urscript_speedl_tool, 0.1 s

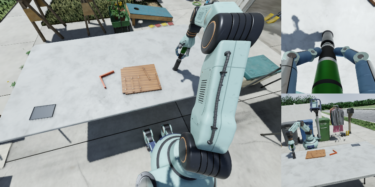R 313 497 601, -1 100 0, -23 0 97, 28, tips 0 -23 146, 18 10 146, -19 11 146. Base. Head -14 62. Camera 650, 0 88 47, 100 0 0

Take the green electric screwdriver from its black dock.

speedl(in_tool([-0.001, 0.001, -0.148, 0.00, 0.00, 0.00]), a=5)
rq_move(232)
set_thumb([0.000, 0.000, 0.000])
set_index([0.000, 0.000, 0.000])
set_middle([0.000, 0.000, 0.000])
set_base([0.000, 0.000, 0.00])
set_head([0.00, 0.00])
